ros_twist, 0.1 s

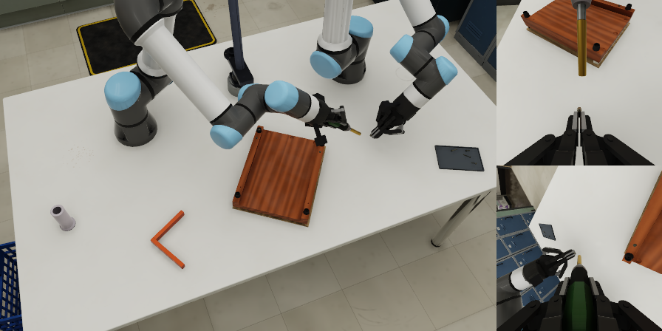R 420 155 208, 0 71 -70, -43 -63 -64, 28. L 428 327 93, 0 -58 -81, -100 3 -2, 2. Camera 1102 -385 1228, -52 19 -83, 35 94 0

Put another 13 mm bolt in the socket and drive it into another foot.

right_twist: {linear: {x: 0.000, y: 0.000, z: 0.000}, angular: {x: 0.00, y: 0.00, z: 0.00}}
right_gripper: {position: 0.000}
left_twist: {linear: {x: -0.004, y: -0.053, z: -0.003}, angular: {x: -0.02, y: 0.00, z: 0.02}}
left_gripper: {position: 0.000}
